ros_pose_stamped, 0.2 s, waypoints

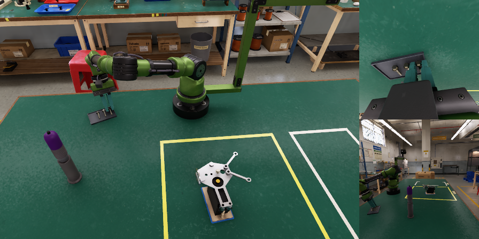R -6 -374 23, 34 13 -93, -36 93 0, 14. Camera 801 -128 683, -73 7 -68, 9 100 0
pose: {position: {x: -0.0062, y: -0.3744, z: 0.0230}, orientation: {x: -0.180, y: 0.966, z: 0.034, w: 0.180}}
gripper: {position: 0.0135}

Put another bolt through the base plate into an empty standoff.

pose: {position: {x: -0.0053, y: -0.3740, z: 0.0250}, orientation: {x: -0.181, y: 0.966, z: 0.035, w: 0.179}}
gripper: {position: 0.0005}
